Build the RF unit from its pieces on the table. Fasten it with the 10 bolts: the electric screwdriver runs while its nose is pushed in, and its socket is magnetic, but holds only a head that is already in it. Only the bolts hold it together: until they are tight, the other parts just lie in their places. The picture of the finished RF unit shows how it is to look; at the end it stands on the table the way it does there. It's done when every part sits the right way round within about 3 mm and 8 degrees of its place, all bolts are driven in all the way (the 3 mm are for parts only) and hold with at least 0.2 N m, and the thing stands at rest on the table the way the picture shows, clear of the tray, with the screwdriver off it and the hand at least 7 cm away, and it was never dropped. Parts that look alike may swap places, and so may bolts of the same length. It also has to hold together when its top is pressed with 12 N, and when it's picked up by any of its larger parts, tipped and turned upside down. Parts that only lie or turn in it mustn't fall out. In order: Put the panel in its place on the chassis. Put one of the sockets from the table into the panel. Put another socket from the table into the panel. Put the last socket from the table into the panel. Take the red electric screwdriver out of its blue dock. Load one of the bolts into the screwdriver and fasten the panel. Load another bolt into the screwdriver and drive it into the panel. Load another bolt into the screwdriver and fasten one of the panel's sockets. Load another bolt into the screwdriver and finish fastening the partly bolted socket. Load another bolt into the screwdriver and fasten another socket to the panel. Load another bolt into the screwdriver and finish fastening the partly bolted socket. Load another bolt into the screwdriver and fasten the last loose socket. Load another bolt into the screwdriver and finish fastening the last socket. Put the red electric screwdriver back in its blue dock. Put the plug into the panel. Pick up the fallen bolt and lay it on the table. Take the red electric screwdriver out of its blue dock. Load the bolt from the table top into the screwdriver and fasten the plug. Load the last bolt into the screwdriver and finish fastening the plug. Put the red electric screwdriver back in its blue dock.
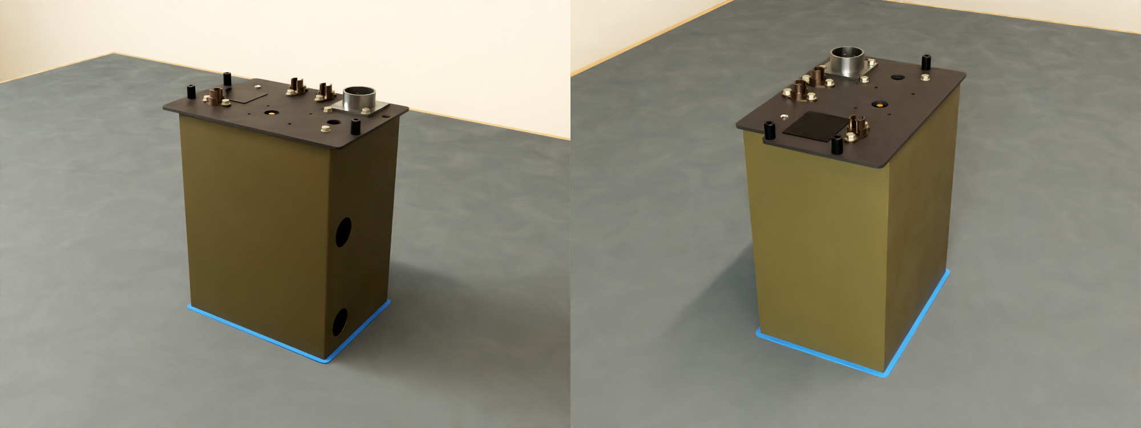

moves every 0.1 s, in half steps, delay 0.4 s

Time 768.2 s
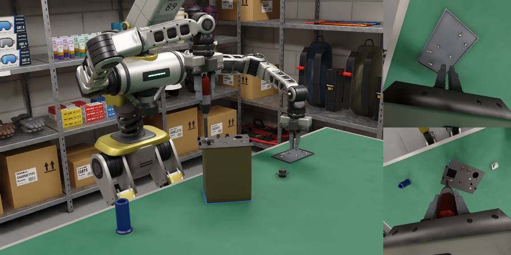C516 R506572588500600499582500558033e438531566 L593646669497600498587501451008e564574734

L498508500
hold
hold
hold
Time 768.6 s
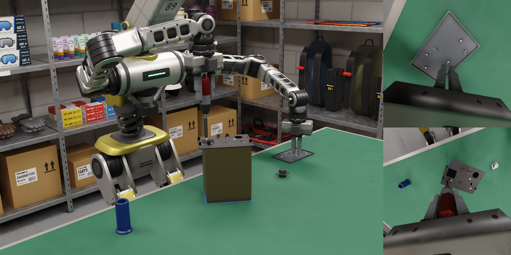C516 R506572588500600499582500558033e438531566 L595651670500600500592500462008e565575732

hold
hold
L500500500
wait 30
R500502498
R498508498
R498512496
R499514494
R502512496
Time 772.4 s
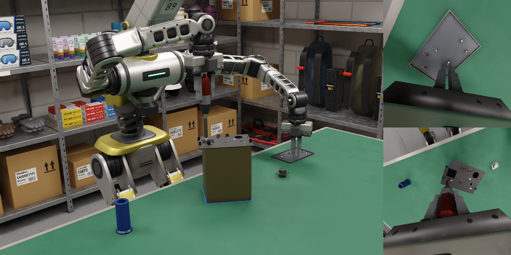C516 R506572588500600499582500558033e438531566 L595651670500600500592500462008e565575732

R502506498
R500502500
R500502500
R500502500
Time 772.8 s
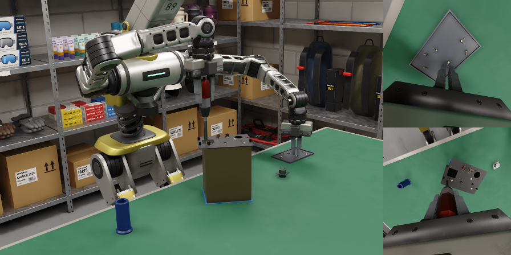C516 R505574587500600499582500558033e438532565 L595651670500600500592500462008e565575732

hold
hold
hold
hold
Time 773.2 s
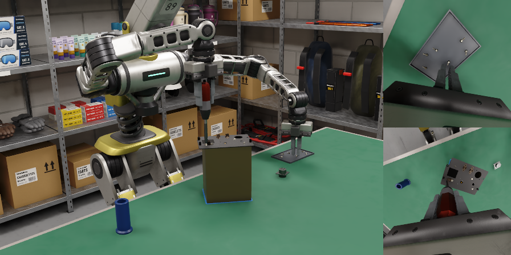C516 R506576587500600499582500558033e438533565 L595651670500600500592500462008e565575732

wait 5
R498498500
R498496500
R498492502
R499488506
R499492510
R499500512
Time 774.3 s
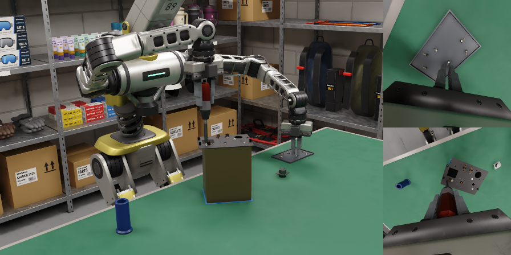C516 R505576587500600499582500558033e438533565 L595652670500600500592500462008e565575732

R501504508
R500504504
R498504500
R498502500
